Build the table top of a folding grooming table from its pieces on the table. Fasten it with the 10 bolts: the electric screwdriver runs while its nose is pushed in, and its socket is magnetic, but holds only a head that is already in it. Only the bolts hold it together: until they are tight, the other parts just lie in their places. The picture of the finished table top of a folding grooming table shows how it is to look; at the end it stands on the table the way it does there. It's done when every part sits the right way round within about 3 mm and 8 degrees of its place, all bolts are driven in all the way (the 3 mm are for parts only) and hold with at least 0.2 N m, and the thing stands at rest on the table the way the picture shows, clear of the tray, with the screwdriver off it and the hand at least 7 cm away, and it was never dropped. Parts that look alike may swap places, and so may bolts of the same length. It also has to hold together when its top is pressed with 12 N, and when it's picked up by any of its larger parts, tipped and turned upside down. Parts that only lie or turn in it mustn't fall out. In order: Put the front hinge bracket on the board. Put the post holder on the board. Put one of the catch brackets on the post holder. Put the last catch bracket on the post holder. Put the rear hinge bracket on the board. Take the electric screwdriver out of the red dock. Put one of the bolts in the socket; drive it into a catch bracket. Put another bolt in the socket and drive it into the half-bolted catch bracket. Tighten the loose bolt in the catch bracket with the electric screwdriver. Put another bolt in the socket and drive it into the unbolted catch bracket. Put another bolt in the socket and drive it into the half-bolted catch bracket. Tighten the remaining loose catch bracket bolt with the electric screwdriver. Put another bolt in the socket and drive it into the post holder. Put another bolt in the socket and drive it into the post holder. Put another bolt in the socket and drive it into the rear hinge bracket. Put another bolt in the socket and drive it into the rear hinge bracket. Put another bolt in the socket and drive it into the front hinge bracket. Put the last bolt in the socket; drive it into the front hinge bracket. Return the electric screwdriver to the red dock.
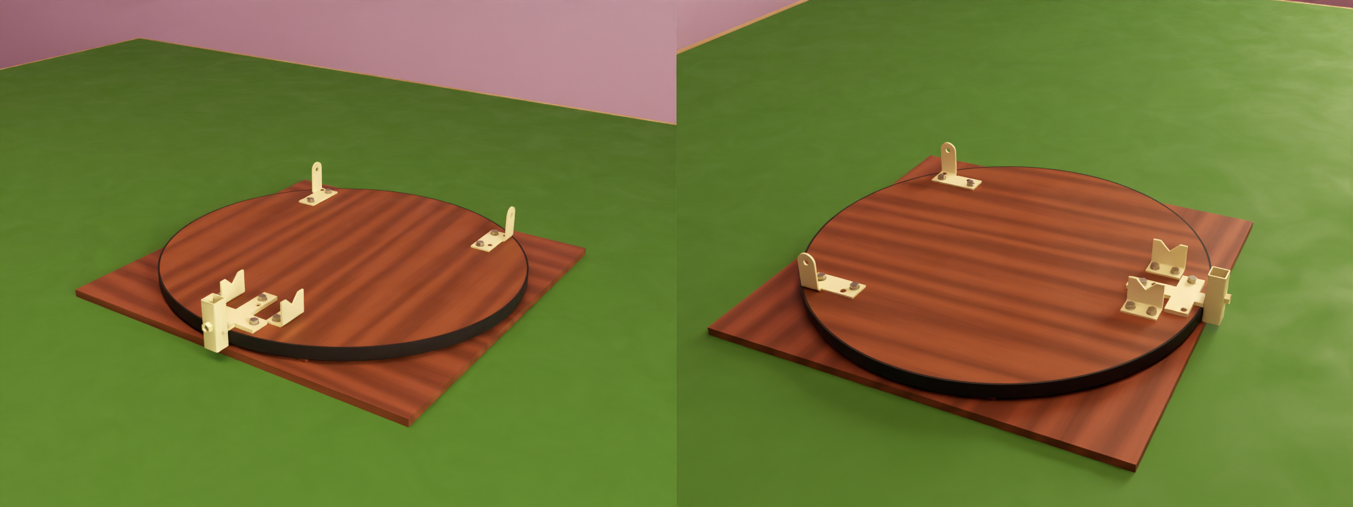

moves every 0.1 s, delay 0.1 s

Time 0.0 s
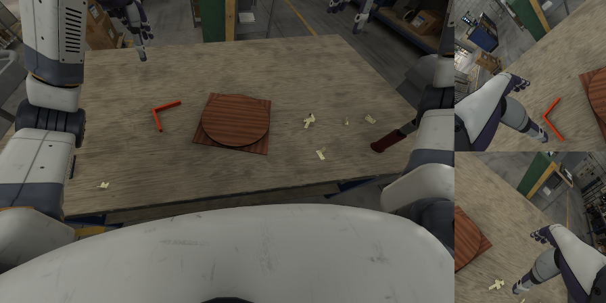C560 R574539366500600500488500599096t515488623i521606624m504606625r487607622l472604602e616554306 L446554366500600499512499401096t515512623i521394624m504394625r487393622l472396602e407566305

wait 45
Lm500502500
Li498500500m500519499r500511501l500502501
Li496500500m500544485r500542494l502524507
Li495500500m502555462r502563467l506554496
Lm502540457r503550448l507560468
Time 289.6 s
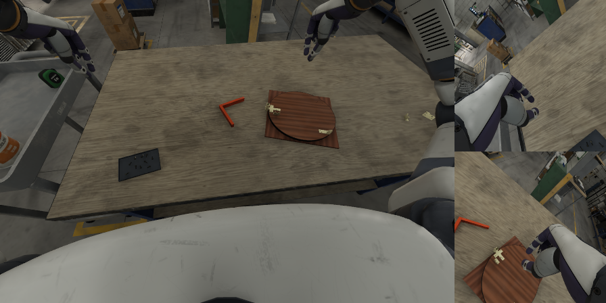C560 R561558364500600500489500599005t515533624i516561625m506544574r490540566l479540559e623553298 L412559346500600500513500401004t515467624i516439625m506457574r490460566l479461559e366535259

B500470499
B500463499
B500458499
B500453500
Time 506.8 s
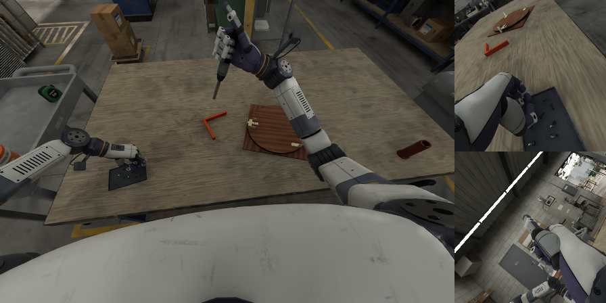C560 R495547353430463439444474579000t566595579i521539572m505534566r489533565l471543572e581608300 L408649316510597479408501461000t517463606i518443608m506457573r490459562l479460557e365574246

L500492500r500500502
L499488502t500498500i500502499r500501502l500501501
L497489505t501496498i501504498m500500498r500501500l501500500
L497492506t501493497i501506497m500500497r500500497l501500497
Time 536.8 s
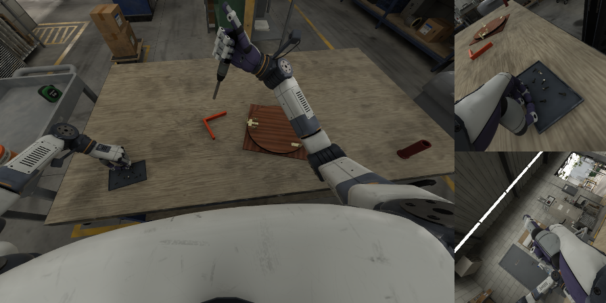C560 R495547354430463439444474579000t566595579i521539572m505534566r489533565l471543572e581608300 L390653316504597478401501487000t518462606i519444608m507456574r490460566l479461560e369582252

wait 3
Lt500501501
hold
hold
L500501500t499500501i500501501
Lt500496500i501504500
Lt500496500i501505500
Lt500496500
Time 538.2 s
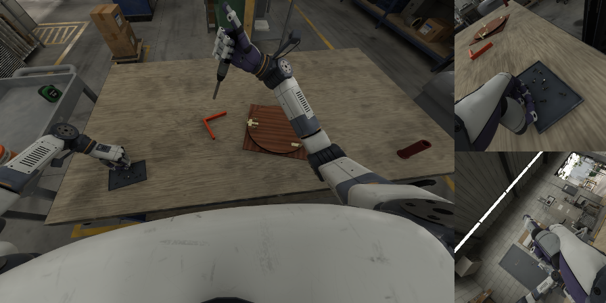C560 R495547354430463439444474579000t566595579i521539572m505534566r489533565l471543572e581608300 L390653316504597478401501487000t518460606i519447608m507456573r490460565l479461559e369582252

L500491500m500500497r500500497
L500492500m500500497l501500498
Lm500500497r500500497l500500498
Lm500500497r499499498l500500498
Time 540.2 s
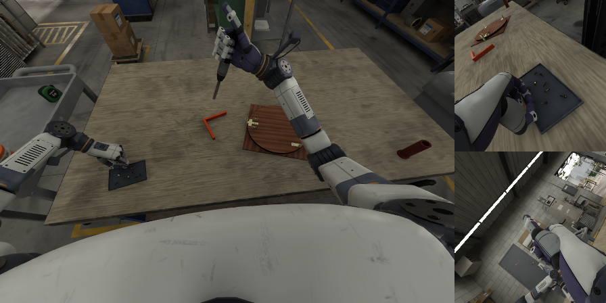C560 R495547354430463439444474579000t566595579i521539572m505534566r489533565l471543572e581608300 L390650316504597478401501487000t518460606i519447608m507456566r490458559l478459553e369581251

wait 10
L500494499
L500480499
L503467501499499499500
L509459506496497498500
L521463512492493495500
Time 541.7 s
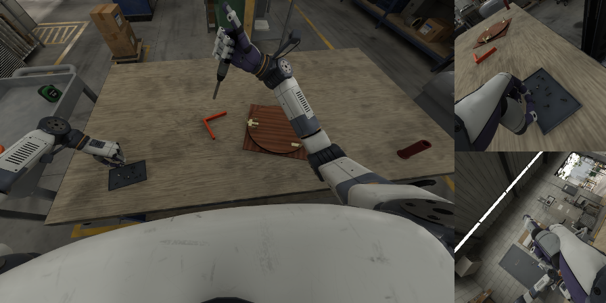C560 R495547354430463439444474579000t566595579i521539572m505534566r489533565l471543572e581608300 L390643316505597478401502487000t518460606i519447608m507456566r490458559l478459553e367578250

L534477519487489492500
L544490523483486489500
L547494526482484488500e517516530
R500499500 L547495526482484489500
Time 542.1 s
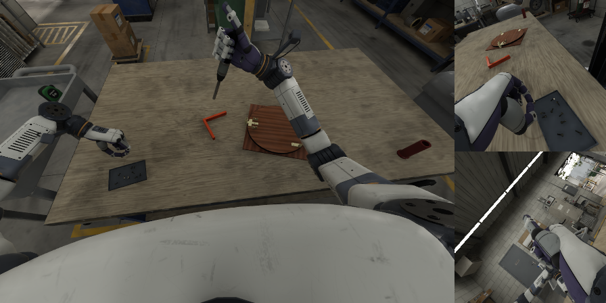C560 R495547354430463439444474579000t566595579i521539572m505534566r489533565l471543572e581608300 L403632322518591464404508473000t518460606i519447608m507456566r490458559l478459553e370580257

L546495525483484489500
L546496524483484489500
L545496525483484489500
L546497525482484489500
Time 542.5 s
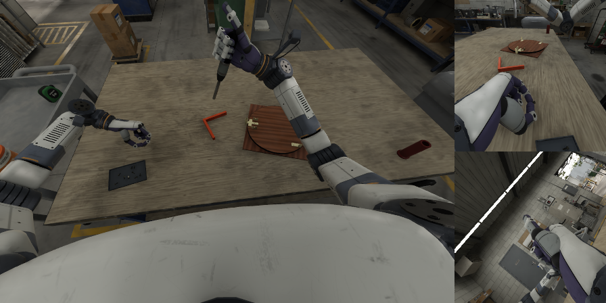C560 R495547354430463439444474579000t566595579i521539572m505534566r489533565l471543572e581608300 L423629332541575449415512449000t518460606i519447608m507456566r490458559l478459553e378587267

L545497522483484489500e516513513
L546497521483484489500
L546496521483484489500
L547497522483484489500
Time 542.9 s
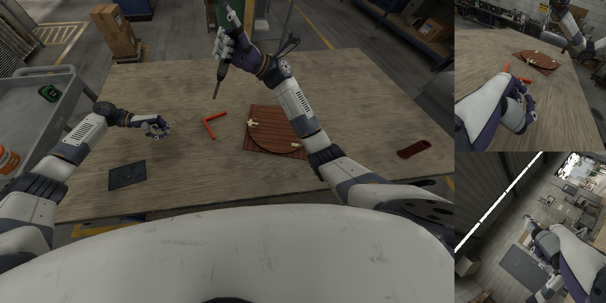C560 R495547354430463439444474579000t566595579i521539572m505534566r489533565l471543572e581608300 L442627342563554444430508429000t518460606i519447608m507456566r490458559l478459553e386593273

L546498521483484489500
L545498520483484489500e515514503
L543497519484485490500
L540497517486486491500
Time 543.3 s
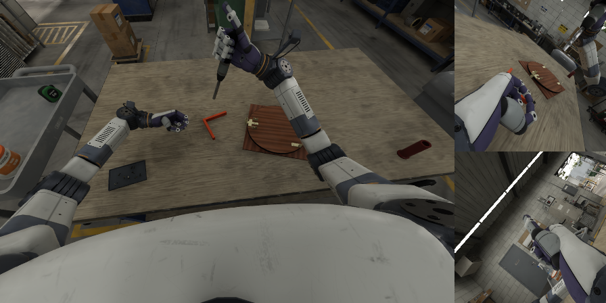C560 R495547354430463439444474579000t566595579i521539572m505534566r489533565l471543572e581608300 L462625351581529450448498415000t518460606i520447608m507456566r490458559l478459553e393599276

L536497515488488492500
L529497513490490493500
L523498510492492495500
L516499507494494497500t501497499
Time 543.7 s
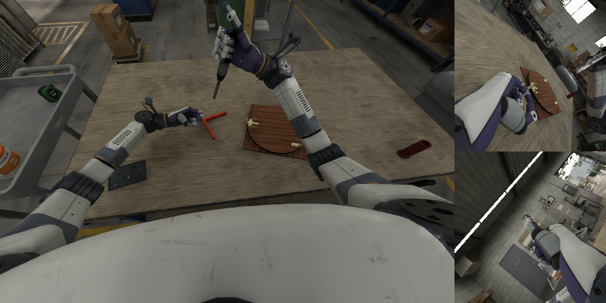C560 R495546354430463439444474579000t566595579i521539572m505534566r489533565l471543572e581608300 L477623358591510460462487409000t518460606i520447608m507456566r490458559l478459553e399604277

hold
L501500501
L500500500
hold
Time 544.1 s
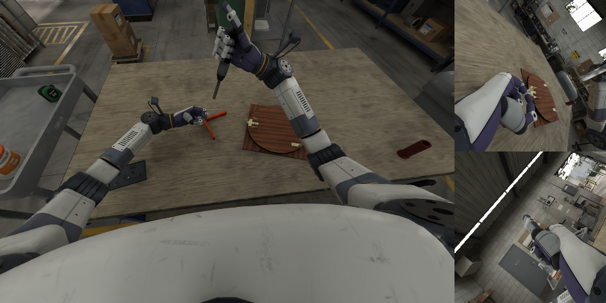C560 R495546354430463439444474579000t566595579i521539572m505534566r489533565l471543572e581608300 L482622360593506465466483408000t518460606i520447608m507456566r490458559l478459553e401605277

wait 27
Rm500502494
hold
hold
Lt501497498
hold
hold
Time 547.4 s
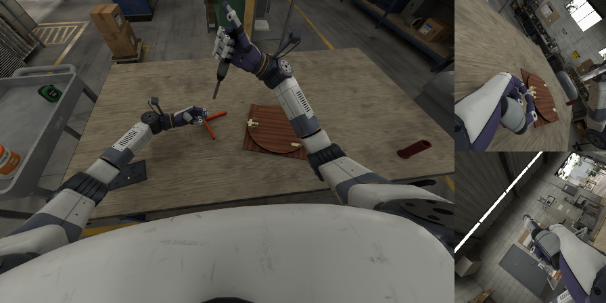C560 R495546354430463439444474579000t566595579i521539572m505534565r489533565l471542572e581608300 L482623360593506465466483407000t518460606i520447608m507456566r490458559l478459553e401605277

hold
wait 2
Lt500497498
hold
hold
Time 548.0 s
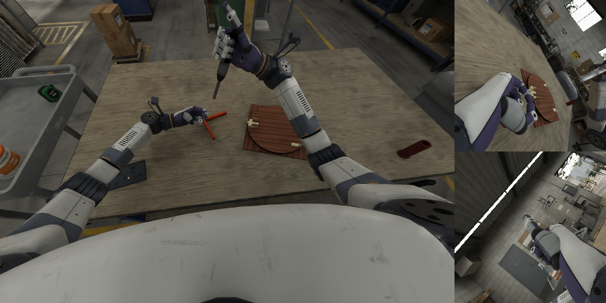C560 R495546354430463439444474579000t566595579i521539572m505534565r489533565l471542572e581608300 L482623360593506465466483407000t518460606i520447608m507456566r490458559l478459553e401605277

hold
hold
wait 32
R498504499 L500500500499499496500
R494515499500501500500 L501501499498497490500
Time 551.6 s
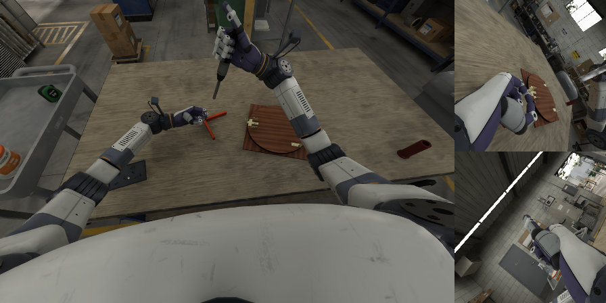C560 R495547354430463439444474579000t566595579i521539572m505534565r489533565l471542572e581608300 L482622360593506465466483407000t518460606i520447608m507456566r490458559l478459553e401605277

R489526499500502500500 L502502498497496486500
R486531499500503500500 L501502498497495486500e512514491
R486531499499503500500 L500501499498496489500
R488528499
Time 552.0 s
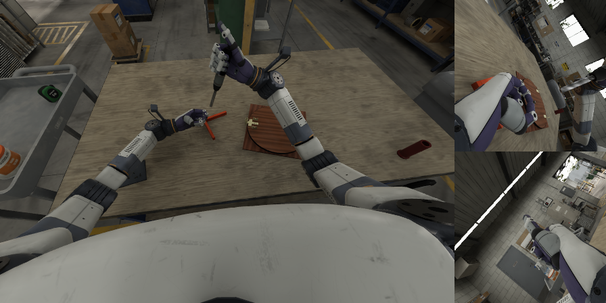C560 R491557353428463441447475581000t566595579i521539572m505534565r489533565l471542572e577612297 L482623359595488470469485406000t518460606i520447608m507456566r490458559l478459553e405610274

R490524499500502499500
R492518499
R494513498 L501500500
hold
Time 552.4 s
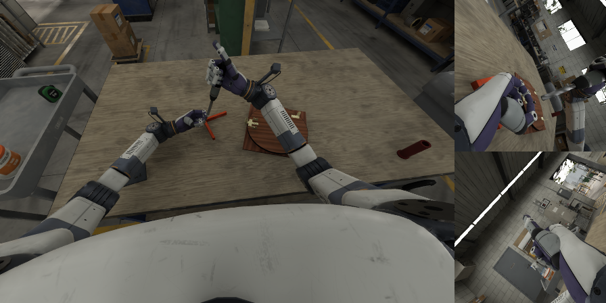C560 R487567353427462443449476582000t566595579i521539572m505534565r489533565l471542572e573616293 L482623359595485471469486406000t518460606i520447608m507456566r490458559l478459553e406612273

hold
hold
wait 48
L501499500
L503497501
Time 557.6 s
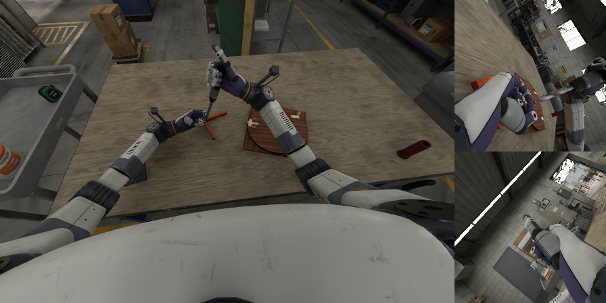C560 R487568353427463443449476582000t566595579i521539572m505534565r489533565l471542572e573617292 L482623359595485471469486406000t518460606i520447608m507456566r490458559l478459553e407612273

L503496501
L503496501
hold
L500498500
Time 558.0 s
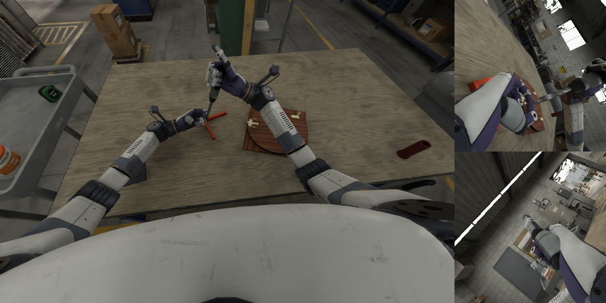C560 R487568353427463443449476582000t566595579i521539572m505534565r489533565l471542572e573617292 L483621360595485471469486406000t518460606i520447608m507456566r490458559l478459553e407611273

hold
hold
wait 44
L501499499
hold
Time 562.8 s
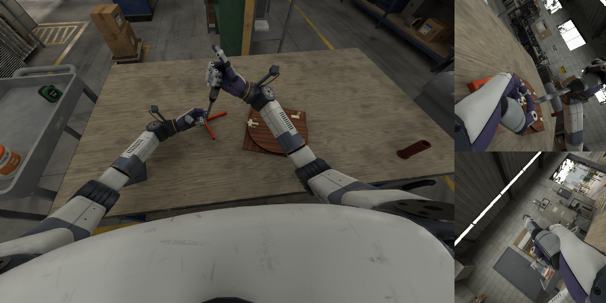C560 R487568353427463443449476582000t566595579i521539572m505534565r489533565l471542572e573617292 L483621360595485471469486406000t518460606i520447608m507456566r490458559l478459553e407611273

L500499500
L500499500
L500498500
L501498500
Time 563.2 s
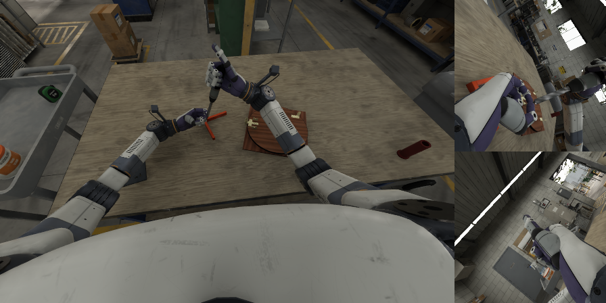C560 R487568353427463443449476582000t566595579i521539572m505534565r489533565l471542572e573617292 L483621360595485471469486406000t518460606i520448608m507456566r490458559l478459553e406611273

hold
Rr500501495 L501498500
hold
hold
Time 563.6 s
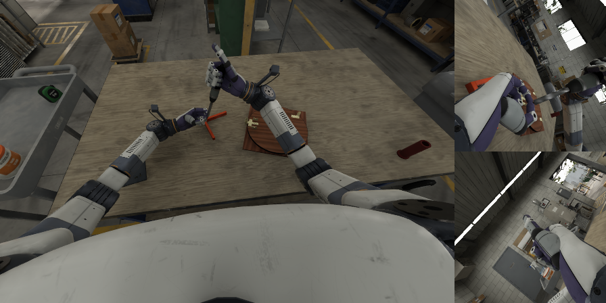C560 R487568353427463443449476582000t566595579i521539572m505534565r489533564l471542572e573616292 L484620360595485471469486406000t518460606i520448608m507456566r490458559l478459553e406611273

Ri501500495
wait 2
Rm500502494
Rl500500497
hold
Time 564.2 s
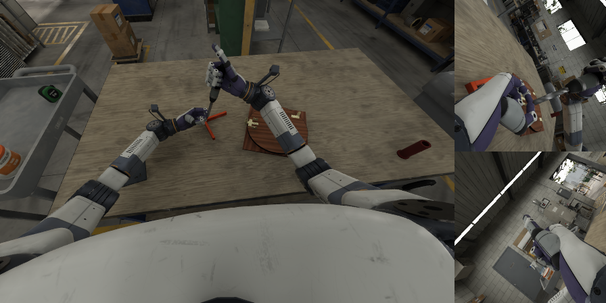C560 R487568353427463443449476582000t566595579i522539571m505534565r489532564l471542572e573616292 L484620360595485471469486406000t518460606i520448608m507456566r490458559l478459553e406611273

hold
hold
hold
hold
hold
hold
hold
Rl500500497
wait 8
Li500502499
hold
hold
hold
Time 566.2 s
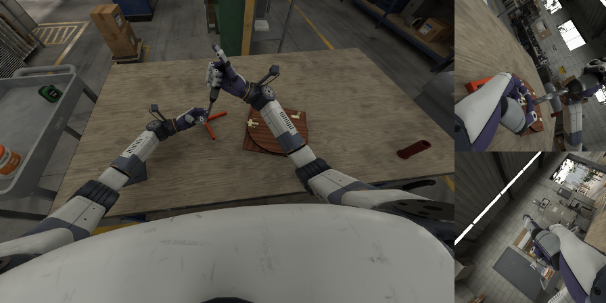C560 R487568353427463443449476582000t566595579i522539571m505534565r489532564l472542572e573617292 L484620360595485471469486406000t518460606i519447608m507456566r490458559l478459553e406611273

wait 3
Lt500498499i500501499
Lt500501500i500499500
Lt500503500i500497500
Lt500504500i500496500
hold
Lt500501500i499497500m500500501r500500501l500500501
Lm500500504r500500502l500502503
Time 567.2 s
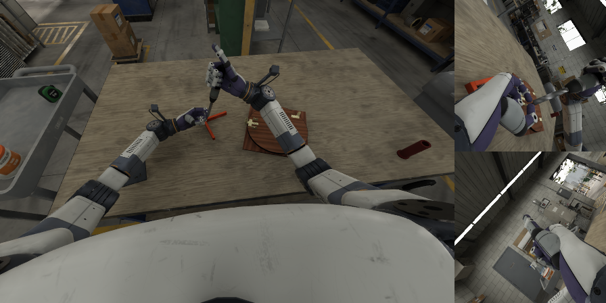C560 R487568353427463443449476582000t566595579i522539571m505534565r489532564l472542572e573617292 L484620360595485471469486406000t518464606i519444608m507456566r490458559l478459553e406611273

Lm500500506
Lm500500502r500500502l501501503
Lm499500502r500500502
L496501500m499500502l501500502
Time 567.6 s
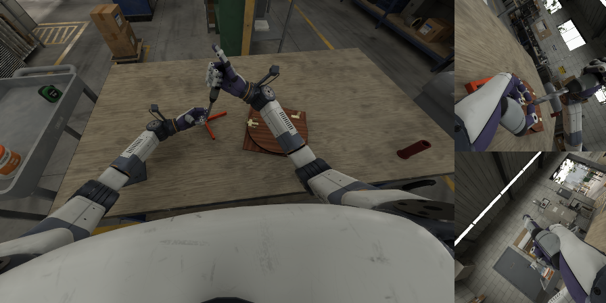C560 R487568353427463443449476582000t566595579i522539571m505534565r489532564l472542572e573617292 L484620360595485471469486406000t518464606i518442608m507456571r490458561l478461556e406611273

L491502502r500500502l500500502
L483504504m500500502r500500502
R500500500500501500500 L477506506m500500502r500500502e503502502
R507502502500503498500 L483503505501499506500l500500501
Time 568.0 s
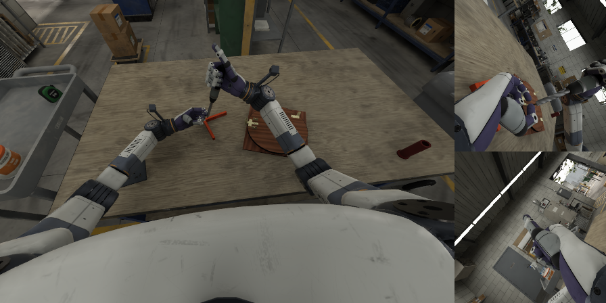C560 R487568353427463443449476582000t566595579i522539571m505534565r489532564l472542572e573617292 L480621361595485471469486406000t518464606i518442608m506457573r490458564l479461559e406611274

R517506504500506496500e521499494 L499496502503498514500i500501500r500501502
R530510507500510493500 L511487500505496524500t500499499i500502499m500500499r500501501l501500500
R538513508500513491500 L518484498505495531500t500498499i500503499m500500497r500501498l501500497
R540514509500514490500 L518482499506494532500m500500497r500500497
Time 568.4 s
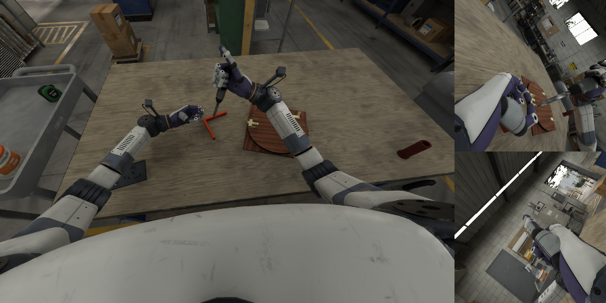C560 R493570355421466450454479586000t566595579i522539571m505534565r489532564l472542572e580616289 L478620362596503474474484405000t518464606i518442608m506457574r490459566l479461560e400607273

R537514509500514490500 L516484499506494530500t500498499i500502499m500500497r500500497
R534514509501513491500r500502495 L515486499505494528500m500500497r500500497l500500498e477438528
R532512508501512491500 L515487499505495526500t500501501i500499501m500500499r500500499l500499500e488441529
R531511508500511492500 L515487498504495526500m500501503r500499503l500500502
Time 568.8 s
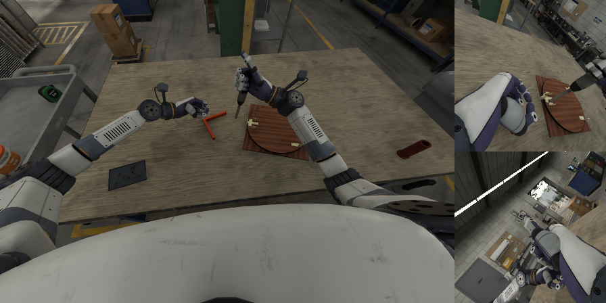C560 R508577359408477467470484594000t566595579i522539571m505534565r489532564l472542572e594614282 L485616362587546483490484402000t518461605i519445607m506457570r490459562l479461556e387585282

R529512507500510492500 L516488499504495527500m500500505r500500505l500500503
R528515507500510492500e522491486 L518487501505494529500m500499504r500501503
R522519506500508494500 L518487502506494529500m500499502l500500502
R513522504500505497500m500502494 L517488501505495526500l500500501
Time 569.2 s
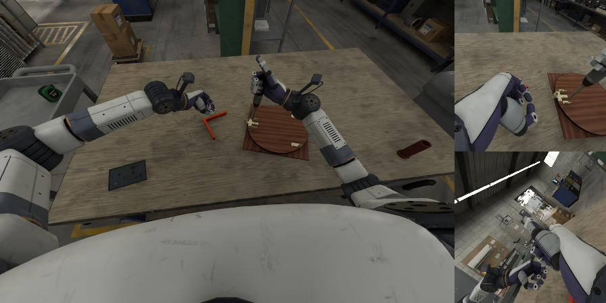C560 R520583363403488481483487598000t566595579i522539571m505534565r489532564l472542572e604611276 L490612362565576493502489401000t518463606i519443608m506457573r490460566l479461559e391572293

R504521501 L514491500504496522500
R499517500 L511493500503496517500r500500501
R499511500500500499500 L507496499502497512500
hold
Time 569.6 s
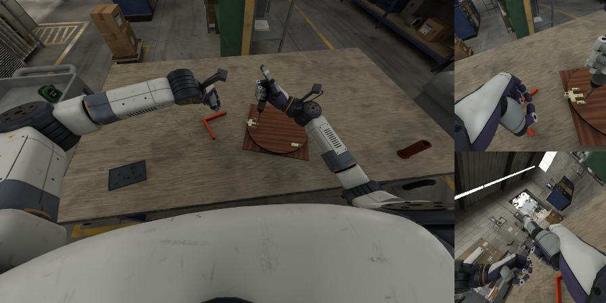C560 R523591364402490485487488598000t566595579i522539571m506534564r489532564l472542572e603614272 L495608363538592502511498401000t518463606i519443608m506457574r490460566l479461560e402565303

hold
hold
R499499500i500501495
hold
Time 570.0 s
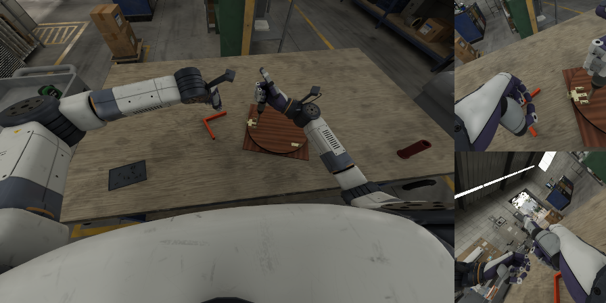C560 R523592364402491485487488598000t566595579i522539571m505534564r489532564l472542572e603614272 L496608363534594504512500401000t518463606i519443608m506457574r490460566l479461560e404564304

hold
hold
hold
hold
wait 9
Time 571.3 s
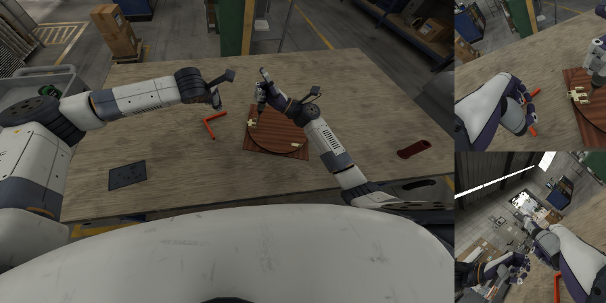C560 R523592364402491485487488598000t566595579i522539571m505534564r489532564l472542572e603614272 L496608362534594504512500401000t518463606i519443608m506457574r490460566l479461560e404564304

hold
hold
hold
hold
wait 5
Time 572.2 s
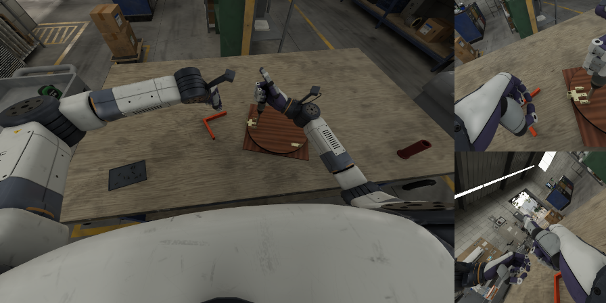C560 R523592364402491485487488598000t566595579i522539571m505534564r489532564l472542572e603614272 L496608362534594504512500401000t518463606i519443608m506457574r490460566l479461560e404564304

hold
hold
hold
hold
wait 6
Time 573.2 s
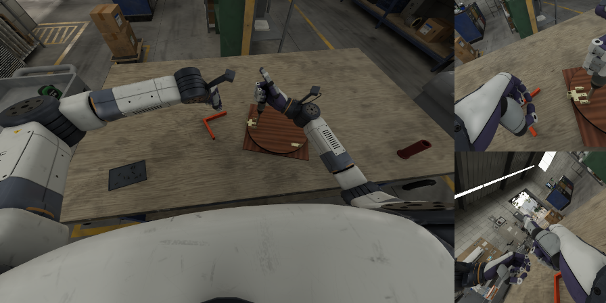C560 R523592364402491485487488598000t566595579i522539571m505534564r489532564l472542572e603614272 L496608362534594504512500401000t518463606i519443608m506457574r490460566l479461560e404564304

hold
hold
hold
hold
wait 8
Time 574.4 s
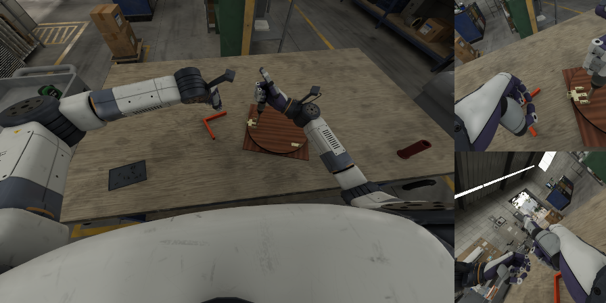C560 R523592364402491485487488598000t566595579i522539571m505534564r489532563l472542572e603614272 L496608362534594504512500401000t518463606i519443608m506457574r490460566l479461560e404564304

hold
hold
hold
hold
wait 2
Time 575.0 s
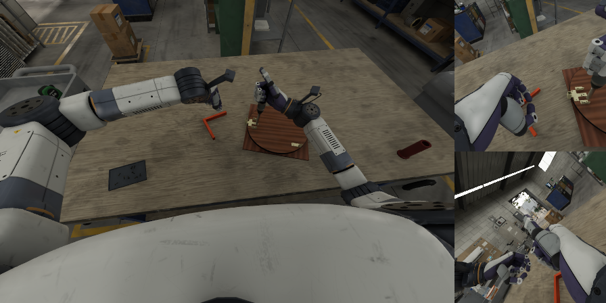C560 R523592364402491485487488598000t566595579i522539571m505534564r489532563l472542572e603614272 L496608362534594504512500401000t518463606i519443608m506457574r490460566l479461560e404564304

hold
hold
hold
hold
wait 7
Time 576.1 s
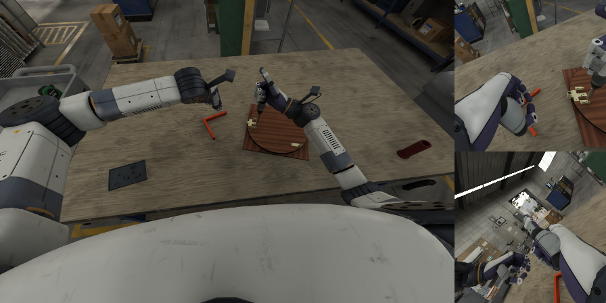C560 R523592364402491485487488598000t566595579i522539571m505534564r489532563l472542572e603614272 L496608362534594504512500401000t518463606i519443608m506457574r490460566l479461560e404564304

hold
hold
hold
Rl500500497
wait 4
R500500499
R499501498
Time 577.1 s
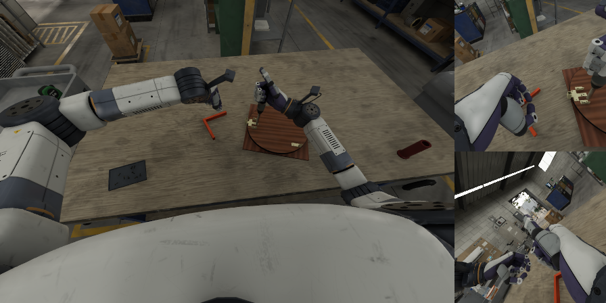C560 R523592364402491485487488598000t566595579i522539571m506534564r489532563l472541571e603614272 L496608362534594504512500401000t518463606i519443608m506457574r490460566l479461560e404564304

R499503498
R500505499
R500506500
R500505500
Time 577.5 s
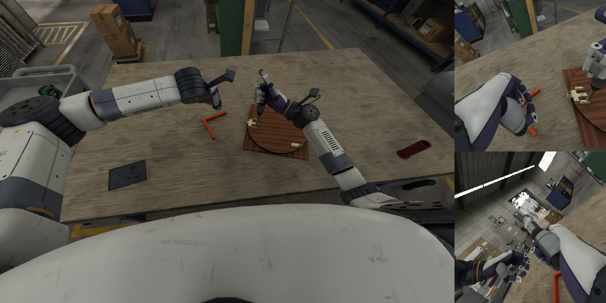C560 R523594364402491485487488598000t566595579i522539571m506534564r489532563l472541571e602615271 L496608362534594504512500401000t518463606i519443608m506457574r490460566l479461560e404564304

R500503499
R500501499
hold
hold
hold
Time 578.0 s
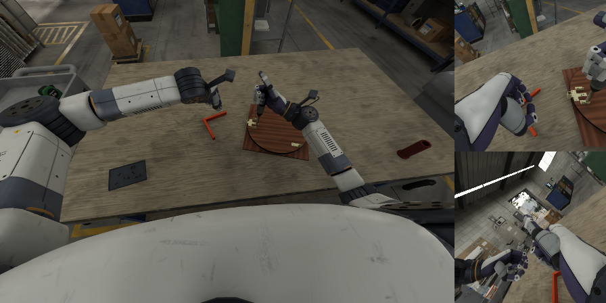C560 R523595364402491485487488598000t566595579i522539571m506534564r489532563l472541571e601615270 L496608362534594504512500401000t518463606i519443608m506457574r490460566l479461560e404564304

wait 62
R500500500
hold
R500501500
R500501500
R500501500
R500501500
R500502500e502498500
